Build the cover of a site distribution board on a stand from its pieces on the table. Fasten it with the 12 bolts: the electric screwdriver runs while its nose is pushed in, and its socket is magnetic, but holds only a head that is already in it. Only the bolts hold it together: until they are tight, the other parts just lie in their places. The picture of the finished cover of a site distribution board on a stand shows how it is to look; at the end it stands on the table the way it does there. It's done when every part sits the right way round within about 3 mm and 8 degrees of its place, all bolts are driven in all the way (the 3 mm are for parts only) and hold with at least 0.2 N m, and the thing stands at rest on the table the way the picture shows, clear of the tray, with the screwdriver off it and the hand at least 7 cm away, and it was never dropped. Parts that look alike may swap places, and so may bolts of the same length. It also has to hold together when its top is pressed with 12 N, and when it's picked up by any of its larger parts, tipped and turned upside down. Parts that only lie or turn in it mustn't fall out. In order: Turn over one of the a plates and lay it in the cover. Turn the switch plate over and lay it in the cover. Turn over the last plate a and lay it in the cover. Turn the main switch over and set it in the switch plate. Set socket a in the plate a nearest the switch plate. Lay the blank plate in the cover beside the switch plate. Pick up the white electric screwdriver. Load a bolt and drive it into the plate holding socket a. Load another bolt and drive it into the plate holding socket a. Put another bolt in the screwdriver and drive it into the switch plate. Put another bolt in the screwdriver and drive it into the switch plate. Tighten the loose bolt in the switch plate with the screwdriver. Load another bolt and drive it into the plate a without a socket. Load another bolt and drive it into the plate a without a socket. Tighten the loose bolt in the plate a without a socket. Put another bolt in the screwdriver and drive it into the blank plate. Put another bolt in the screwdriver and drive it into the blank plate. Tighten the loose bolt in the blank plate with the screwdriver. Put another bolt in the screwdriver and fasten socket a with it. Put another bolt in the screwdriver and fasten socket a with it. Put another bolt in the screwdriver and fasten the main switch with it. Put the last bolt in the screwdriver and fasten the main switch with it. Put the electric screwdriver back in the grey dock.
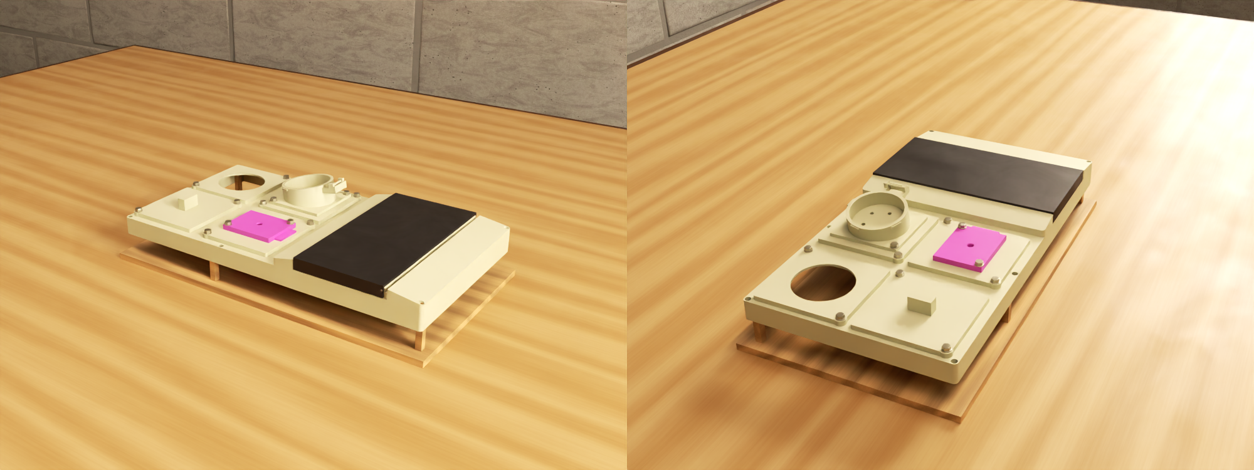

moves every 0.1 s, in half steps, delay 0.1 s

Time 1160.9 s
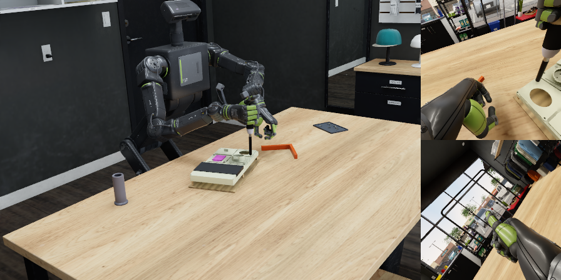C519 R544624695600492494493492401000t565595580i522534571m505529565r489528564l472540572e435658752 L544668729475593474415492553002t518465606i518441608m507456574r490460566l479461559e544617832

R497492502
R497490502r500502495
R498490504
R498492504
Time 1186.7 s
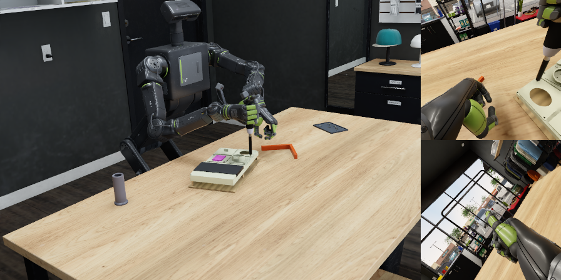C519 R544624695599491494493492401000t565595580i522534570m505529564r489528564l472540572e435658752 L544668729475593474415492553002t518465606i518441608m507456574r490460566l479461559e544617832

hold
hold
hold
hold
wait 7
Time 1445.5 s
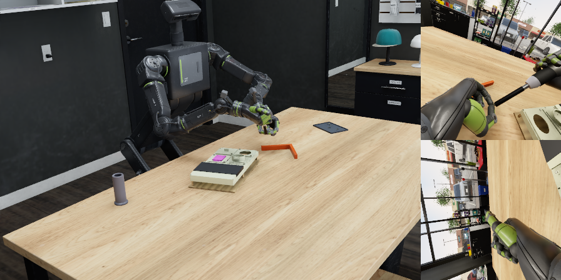C519 R556626704594467500522561424000t564595580i522532566m505528563r489527562l472539571e442656752 L549666738472558424405494530000t518462606i519449608m507456567r490459560l478459555e555636857

hold
L499494503
L501494502
hold
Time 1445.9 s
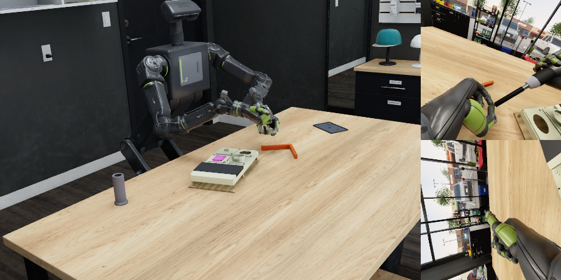C519 R556626704594467500522561424000t564595580i522532566m505528563r489527562l472539571e442656752 L549666738472558424405494530000t517462606i519449608m507456567r490459560l478459555e555636857

L497496499
hold
hold
L499496503
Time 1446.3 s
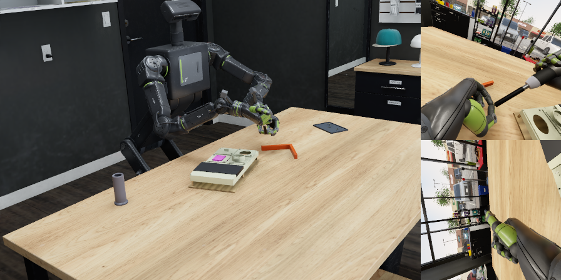C519 R556626704594467500522561424000t564595580i522532566m505528563r489527562l472539572e442656752 L549666737472558424405494530000t517462606i519449608m507456567r490459560l478459555e555636856

L499496506
L500498507
L501502509
L501504509
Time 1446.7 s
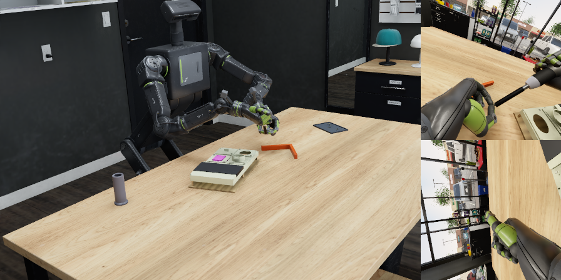C519 R556626704594467500522561424000t564595580i522532566m505528563r489527562l472539572e442656752 L549666738472558423405495530000t517462606i519449608m507456567r490459560l478459555e555637857

hold
hold
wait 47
L498498501499502503500
L498498501498504504500
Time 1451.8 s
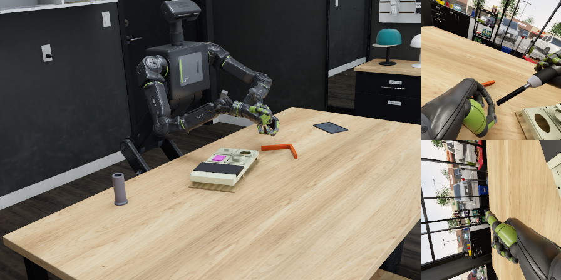C519 R556626704594467500522561424000t564595580i522532566m505528563r489527562l472539572e442656752 L549666739472558424405494530000t517462606i519449608m507456567r490459560l478459555e555637858

L500496500497508507500
R499496503 L500496500496512509500
L502496499497510507500
L500496500498506504500
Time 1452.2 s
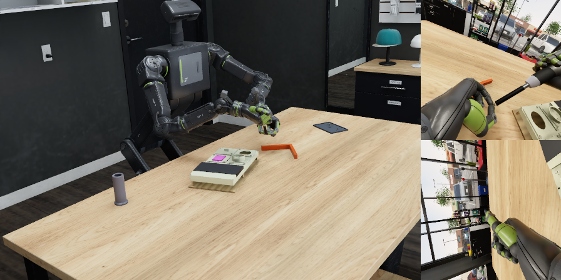C519 R556626704594467500522561424000t564595580i522532566m505528563r489527562l472539572e442656752 L549666738465555424407490536000t517462606i519449608m507456567r490459560l478459555e556636859

L499496498498504501500
hold
L500496500
L498496501
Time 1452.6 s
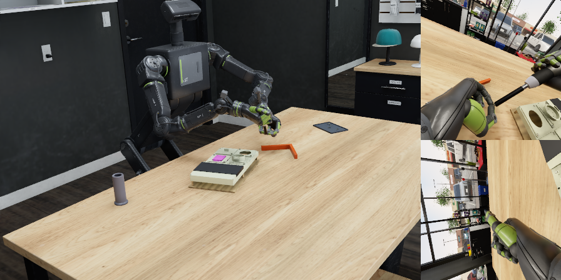C519 R556626704594467500522561424000t564595580i522532566m505528563r489527562l472539572e442656752 L549666737462554425409489539000t517462606i519449608m507456567r490459560l478459555e556635859

hold
L497496502
hold
L499494503
